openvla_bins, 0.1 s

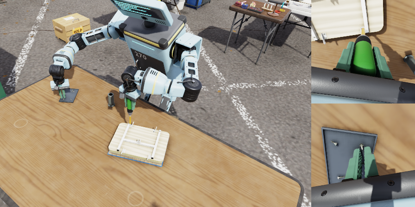R -630 -50 1628, -7 75 66, -94 17 -30, 7. L -141 14 1324, -6 75 66, -82 -41 39, 33. Base. Camera 1094, 7 -75 -65

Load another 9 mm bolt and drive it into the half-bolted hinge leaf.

128 129 129 128 127 127 20 128 128 128 128 128 128 53 128 128 128
